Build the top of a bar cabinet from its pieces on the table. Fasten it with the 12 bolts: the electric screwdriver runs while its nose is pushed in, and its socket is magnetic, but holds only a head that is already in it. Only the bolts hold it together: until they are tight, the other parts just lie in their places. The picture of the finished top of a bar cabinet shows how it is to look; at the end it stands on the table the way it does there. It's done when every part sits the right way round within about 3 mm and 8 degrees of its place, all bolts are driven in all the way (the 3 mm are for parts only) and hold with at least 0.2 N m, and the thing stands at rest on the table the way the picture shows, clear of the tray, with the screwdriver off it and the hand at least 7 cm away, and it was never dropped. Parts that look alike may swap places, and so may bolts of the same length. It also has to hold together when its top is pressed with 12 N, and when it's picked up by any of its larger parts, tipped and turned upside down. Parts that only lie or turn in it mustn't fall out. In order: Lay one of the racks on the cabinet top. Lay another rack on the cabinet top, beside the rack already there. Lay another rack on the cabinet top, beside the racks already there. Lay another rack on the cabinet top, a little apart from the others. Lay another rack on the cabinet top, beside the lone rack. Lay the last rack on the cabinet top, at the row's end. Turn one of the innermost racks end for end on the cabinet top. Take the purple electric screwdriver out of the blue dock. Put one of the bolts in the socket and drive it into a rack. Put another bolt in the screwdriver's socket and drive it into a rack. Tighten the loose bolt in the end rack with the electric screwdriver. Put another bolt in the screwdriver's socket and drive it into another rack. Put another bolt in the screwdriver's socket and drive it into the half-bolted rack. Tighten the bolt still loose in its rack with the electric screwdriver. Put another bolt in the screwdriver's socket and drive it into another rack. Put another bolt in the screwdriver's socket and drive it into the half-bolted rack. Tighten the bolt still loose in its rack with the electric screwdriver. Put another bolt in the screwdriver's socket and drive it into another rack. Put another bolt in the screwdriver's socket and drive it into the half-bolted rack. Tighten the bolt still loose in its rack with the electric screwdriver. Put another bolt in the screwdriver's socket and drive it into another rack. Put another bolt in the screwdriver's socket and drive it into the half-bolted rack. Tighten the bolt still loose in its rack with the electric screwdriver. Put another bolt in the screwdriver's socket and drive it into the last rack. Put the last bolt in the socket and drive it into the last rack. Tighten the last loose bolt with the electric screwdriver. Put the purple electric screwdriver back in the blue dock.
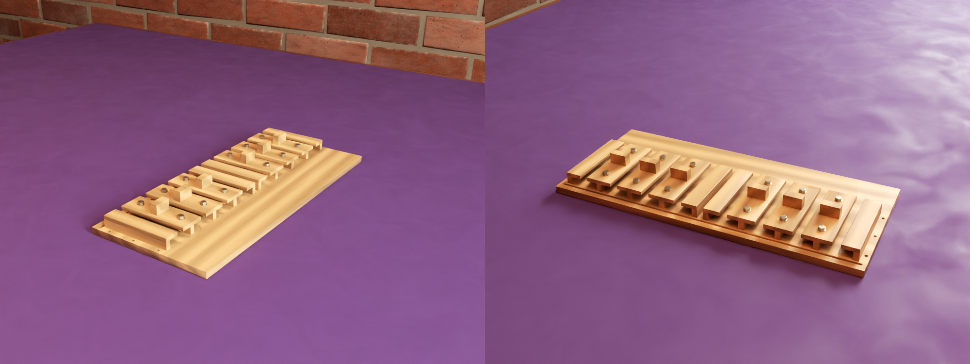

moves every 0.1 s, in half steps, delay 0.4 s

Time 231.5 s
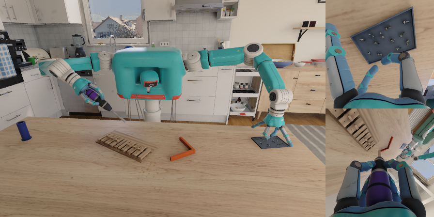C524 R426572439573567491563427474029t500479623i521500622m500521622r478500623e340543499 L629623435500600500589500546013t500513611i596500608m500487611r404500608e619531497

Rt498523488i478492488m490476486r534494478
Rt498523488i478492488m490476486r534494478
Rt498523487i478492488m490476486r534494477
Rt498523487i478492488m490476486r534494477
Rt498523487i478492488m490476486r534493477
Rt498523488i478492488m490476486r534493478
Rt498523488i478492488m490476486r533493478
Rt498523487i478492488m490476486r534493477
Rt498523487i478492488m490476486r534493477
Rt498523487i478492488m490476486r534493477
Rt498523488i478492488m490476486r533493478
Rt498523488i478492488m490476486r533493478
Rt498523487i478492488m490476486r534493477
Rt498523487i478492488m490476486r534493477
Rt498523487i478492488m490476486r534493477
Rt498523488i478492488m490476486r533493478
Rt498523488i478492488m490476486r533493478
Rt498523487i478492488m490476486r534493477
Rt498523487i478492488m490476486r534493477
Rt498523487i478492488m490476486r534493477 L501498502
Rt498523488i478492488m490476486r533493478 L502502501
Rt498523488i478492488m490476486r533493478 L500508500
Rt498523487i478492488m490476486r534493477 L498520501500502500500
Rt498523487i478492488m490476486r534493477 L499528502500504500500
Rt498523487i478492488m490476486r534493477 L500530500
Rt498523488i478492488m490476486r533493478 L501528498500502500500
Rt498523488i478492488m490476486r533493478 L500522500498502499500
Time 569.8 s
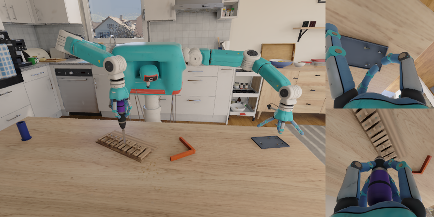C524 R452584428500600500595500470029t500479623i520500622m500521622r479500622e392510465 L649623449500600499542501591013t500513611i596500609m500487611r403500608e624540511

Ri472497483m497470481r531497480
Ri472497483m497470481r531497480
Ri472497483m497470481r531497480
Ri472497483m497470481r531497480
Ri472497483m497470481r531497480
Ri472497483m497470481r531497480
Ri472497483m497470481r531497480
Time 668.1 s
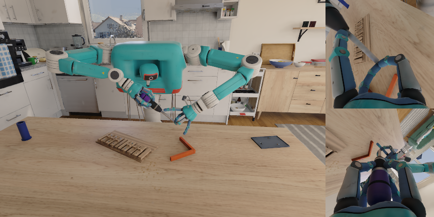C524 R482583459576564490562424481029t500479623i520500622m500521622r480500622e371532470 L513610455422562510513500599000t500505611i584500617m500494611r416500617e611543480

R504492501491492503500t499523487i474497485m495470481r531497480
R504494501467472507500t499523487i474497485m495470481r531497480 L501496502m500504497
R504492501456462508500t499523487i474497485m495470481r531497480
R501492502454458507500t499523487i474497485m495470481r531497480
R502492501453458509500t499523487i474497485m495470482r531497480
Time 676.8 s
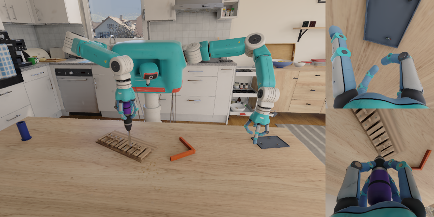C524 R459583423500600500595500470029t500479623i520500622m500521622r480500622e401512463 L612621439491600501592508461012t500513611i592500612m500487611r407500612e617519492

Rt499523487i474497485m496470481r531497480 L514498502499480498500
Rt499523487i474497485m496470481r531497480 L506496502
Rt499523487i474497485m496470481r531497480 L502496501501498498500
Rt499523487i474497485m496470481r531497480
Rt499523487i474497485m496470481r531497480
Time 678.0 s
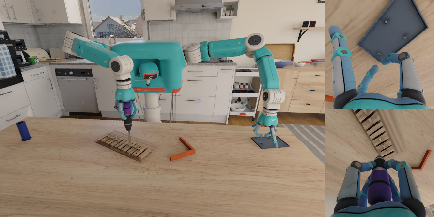C524 R459583423500600500595500470029t500479623i520500622m500521622r480500622e401512463 L622623437500600500600500506012t500513611i592500612m500487611r407500612e617519490

Rt499523487i474497485m496470481r531497480
Rt499523487i474497485m496470481r531497480
Rt499523487i474497485m496470481r531497480
Rt499523487i474497485m496470481r531497480
Rt499523487i474497485m496470481r531497480
Rt499523487i474497485m496470481r531497480
Rt499523487i474497485m496470481r531497480
Rt499523487i474497485m496470481r531497480
Rt499523487i474497485m496470481r531497480
Rt499523487i474497485m496470481r531497480
Rt499523487i474497485m496470481r531497480
Rt499523487i474497485m496470481r531497480
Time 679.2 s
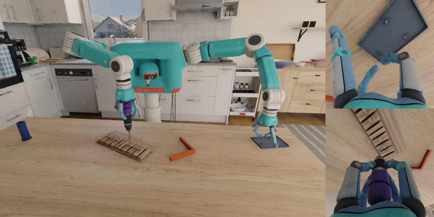C524 R459583423500600500595500470029t500479623i520500622m500521622r480500622e401512463 L622623437500600500600500506012t500513611i592500612m500487611r407500612e617519490

Rt499523487i474497485m496470481r531497480
Rt499523487i474497485m496470481r531497480
Rt499523487i474497485m496470481r531497480
Rt499523487i474497485m496470481r531497480
R501496502t499523487i474497485m496470481r531497480
R501500502t499523487i474497485m496470481r531497480
R499504502t499523487i474497485m496470481r531497480
R499504502t499523487i474497485m496470481r531497480
R499506502t499523487i474497485m496470481r531497480
R501506502t499523487i474497485m496470481r531497480e502500501
R501504502t499523487i474497485m496470481r531497480
R499500502t499523487i474497485m496470481r531497480
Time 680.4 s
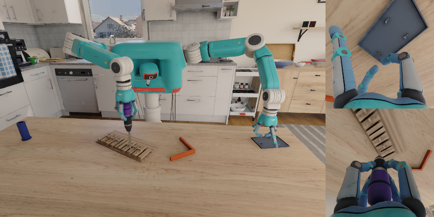C524 R459584423500600500595500470029t500479623i520500622m500521622r480500622e401513463 L622623437500600500600500506012t500513611i592500612m500487611r407500612e617519490

R499500502t499523487i474497485m496470481r531497480
R499500502t499523487i474497485m496470481r531497480
R501500502t499523487i474497485m496470481r531497480
R499498502t499523487i474497485m496470481r531497480
R499498502t499523487i474497485m496470481r531497480
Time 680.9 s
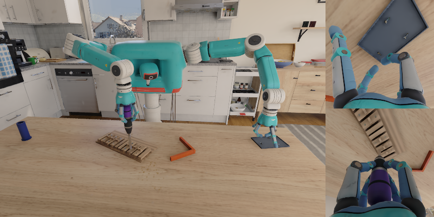C524 R459587423500600500595500470029t500479623i520500622m500521622r480500622e402514463 L622623437500600500600500506012t500513611i592500612m500487611r407500612e617519490

R499498502t499523487i474497485m496469481r531497480
R499498502t499523487i474497485m496470481r531497480
R499498502t499523487i474497485m496470481r531497480
R499498502t499523487i474497485m496470481r531497480
R501498502t499523487i474497485m496469481r531497480
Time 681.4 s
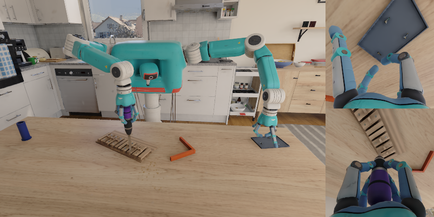C524 R459588423500600500595500470029t500479623i520500622m500521622r480500622e402515462 L622623437500600500600500506012t500513611i592500612m500487611r407500612e617519490

R501498502t499523487i474497485m496469481r531497480
R499494502t499523487i474497485m496469481r531497480
Rt499523487i474497485m496469481r531497480
Rt499523487i474497485m496469481r531497480
Rt499523487i474497485m496469481r531497480
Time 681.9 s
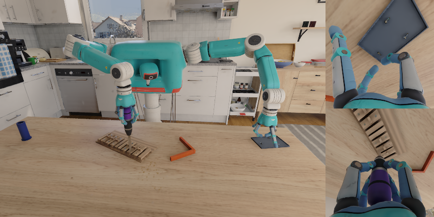C524 R459589423500600499595500470029t500479623i520500622m500521622r480500622e402515462 L622623437500600500600500506012t500513611i592500612m500487611r407500612e617519490

Rt499523487i474497485m496469481r531497480
Rt499523487i474497485m496469481r531497480
Rt499523487i474497485m496469481r531497480
Rt499523487i474497485m496469481r531497480
Rt499523487i474497485m496469481r531497480
Rt499523487i474497485m496469481r531497480
Rt499523487i474497485m496469481r531497480
Rt499523487i474497485m496469481r531497480
Rt499523487i474497485m496469481r531497480
Rt499523487i474497485m496469481r531497480
Rt499523487i474497485m496469481r531497480
Rt499523487i474497485m496469481r531497480
Rt499523487i474497485m496469481r531497480
Rt499523487i474497485m496469481r531497480
Rt499523487i474497484m496469480r531497480 Lt500502500m500498500
Rt499523487i474497484m496469480r531497480 L501498502t500510500m500490500
Rt499523487i474497484m496469480r531497480 L504498501501500498500t500518501m500482501
Rt499523487i474497485m496469481r531497480 L508498502t500520505m500475509
Rt499523487i474497485m496469481r531497480 L512498503499500496500t500522512m500480511
Rt499523487i474497485m496469481r531497480 L515498505500498494500m500484510
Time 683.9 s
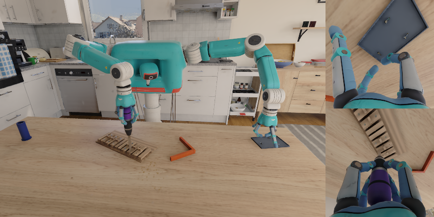C524 R459589423500600500595500470029t500479623i520500622m500521622r480500622e401515462 L622623437500600500600500506014t500514611i592500612m500486611r407500612e617519490

Ri474497484m496469480r531497480 L518498503500498494500m500492505
Ri474497484m496469480r531497480 L518500503500500494500
Ri474497484m496469480r531497480 L516500503500500494500
Rt499523487i474497485m496469480r531497480 L516500503500498494500
Rt499523487i474497485m496469480r531497480 L515502505500498494500
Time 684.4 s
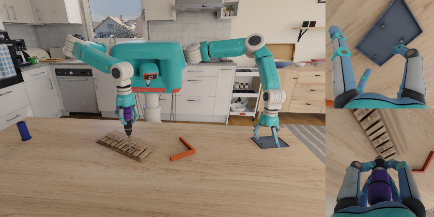C524 R459589423500600500595500470029t500479623i520500622m500521622r480500622e401515462 L625623438504600500600496507069t500542622i592500612m500459622r407500612e617519490

Ri474497484m496469480r531497480 L513506504
Ri474497484m496469480r531497480 L510510503501500498500
Ri474497484m496469480r531497480 L503514503501500498500
Rt499523487i474497485m496469480r531497480 L501516502
Rt499523487i474497485m496469480r531497480 L504514501
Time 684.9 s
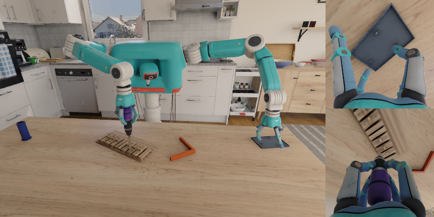C524 R459589423500600500595500470029t500479623i520500622m500521622r480500622e401515462 L630625438509600500599491508073t500543623i592500612m500457623r407500612e616520489

Rt499523487i474497485m496469480r531497480 L506510502
Ri474497484m496469480r531497480 L508504502
Ri474497484m496469480r531497480 L510500501
Ri474497484m496469480r531497480 L510492501
Rt499523487i474497485m496469480r531497480 L508484502
